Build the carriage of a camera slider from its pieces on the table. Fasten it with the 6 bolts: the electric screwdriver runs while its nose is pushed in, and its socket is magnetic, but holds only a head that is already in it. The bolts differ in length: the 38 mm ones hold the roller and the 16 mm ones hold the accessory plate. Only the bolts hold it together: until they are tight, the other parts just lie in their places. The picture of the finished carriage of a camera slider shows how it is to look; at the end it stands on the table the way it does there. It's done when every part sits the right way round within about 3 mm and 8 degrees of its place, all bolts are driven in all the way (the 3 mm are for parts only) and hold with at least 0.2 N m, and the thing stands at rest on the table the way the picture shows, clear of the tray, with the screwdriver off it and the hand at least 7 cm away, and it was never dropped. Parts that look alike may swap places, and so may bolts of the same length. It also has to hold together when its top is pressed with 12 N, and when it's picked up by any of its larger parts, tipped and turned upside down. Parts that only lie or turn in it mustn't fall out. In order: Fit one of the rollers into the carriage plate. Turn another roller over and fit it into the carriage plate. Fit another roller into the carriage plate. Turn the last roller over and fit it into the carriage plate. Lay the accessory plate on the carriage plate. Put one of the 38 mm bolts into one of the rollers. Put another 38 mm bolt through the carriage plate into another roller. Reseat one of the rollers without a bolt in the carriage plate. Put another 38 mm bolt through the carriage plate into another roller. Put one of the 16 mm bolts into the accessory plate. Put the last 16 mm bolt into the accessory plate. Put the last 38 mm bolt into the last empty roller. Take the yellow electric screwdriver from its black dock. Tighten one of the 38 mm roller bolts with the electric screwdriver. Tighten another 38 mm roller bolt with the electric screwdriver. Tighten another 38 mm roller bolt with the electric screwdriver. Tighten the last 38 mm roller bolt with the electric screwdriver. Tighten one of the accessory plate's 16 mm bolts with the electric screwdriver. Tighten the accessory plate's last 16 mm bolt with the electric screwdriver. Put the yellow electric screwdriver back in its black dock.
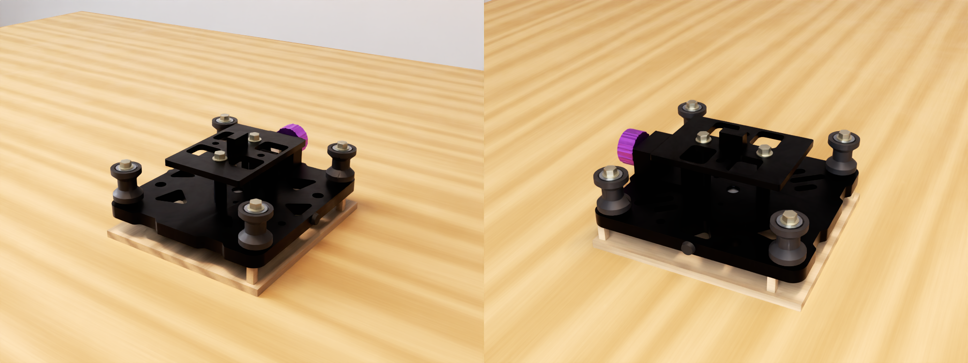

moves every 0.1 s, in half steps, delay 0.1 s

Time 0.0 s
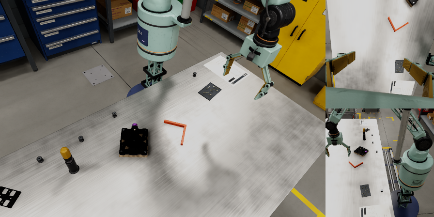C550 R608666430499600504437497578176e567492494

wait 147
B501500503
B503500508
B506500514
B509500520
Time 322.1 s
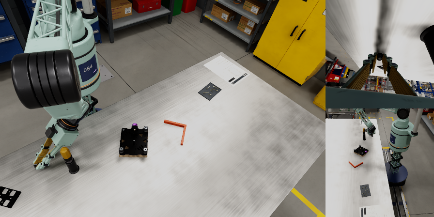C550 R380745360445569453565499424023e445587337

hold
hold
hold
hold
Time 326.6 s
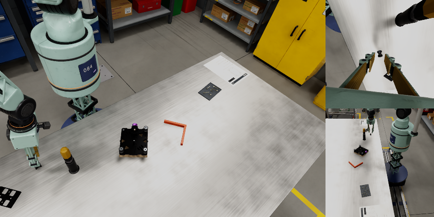C550 R378733359488598488537493408040e388533347

R495498498505502473500
R497498497504500475500
R497498497502500478500
R497500497501498478500
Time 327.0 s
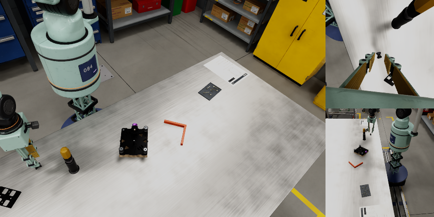C550 R377732358504600491535490407040e372531351

R497502499501498478500
R497504499501496480500
R496504500502496482500
R497502499503494484500
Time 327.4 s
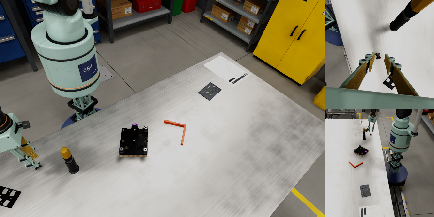C550 R376733358516598492535487407040e361532353

R496502500503494486500
R497502499506492487500
R497502499507488489500
R497502499506486493500
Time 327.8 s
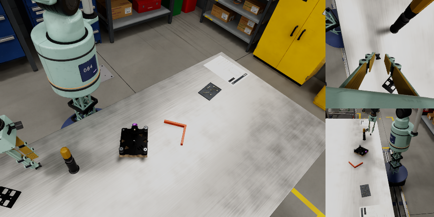C550 R375733357525597496539486409040e353533354

R497504499507486495500
R497504499508484497500
R495504498508482499500
R497504499507480502500
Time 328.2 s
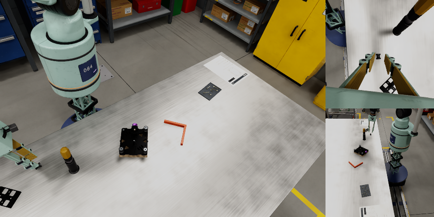C550 R374734357527596503548489413040e352535354

R499506498508480504500
R499508498510480503500
R499512498510482503500
R497520499507488502500
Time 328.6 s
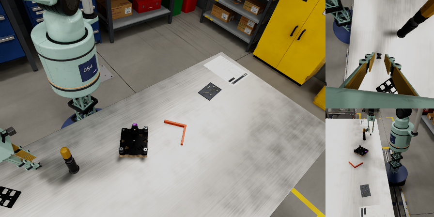C550 R374735356525596513560495420040e355536352

R499526498
R499520498
hold
hold
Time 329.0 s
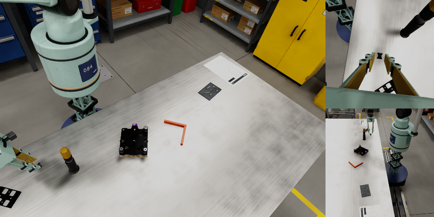C550 R374740355524596516563497422040e356541349

hold
R500500500
hold
hold
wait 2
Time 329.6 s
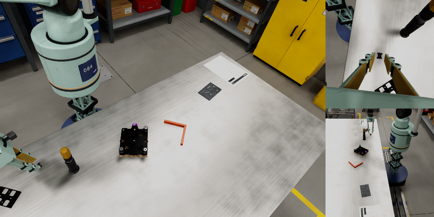C550 R374739355524596515563497422040e356541349

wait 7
R500504500
R502508499500498500500
R504512500
R503512501500498500500
R501512502
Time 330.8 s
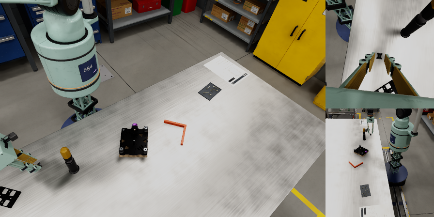C550 R375741356524596516564497423040e356542348

R499512503
R499512503
R498512501
R497512499
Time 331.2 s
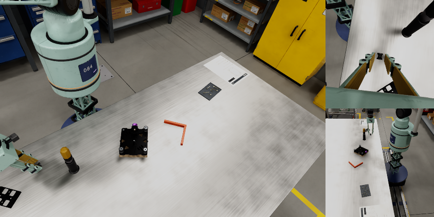C550 R374743356524596516564497423040e356545347

R499510498
R500510500
R502510499
R502510499
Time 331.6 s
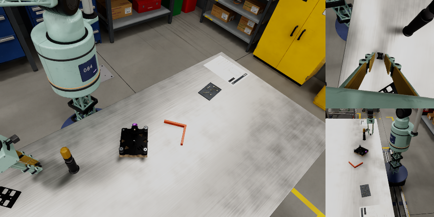C550 R374746356524596516564497423040e356547346

R500500500
hold
hold
hold
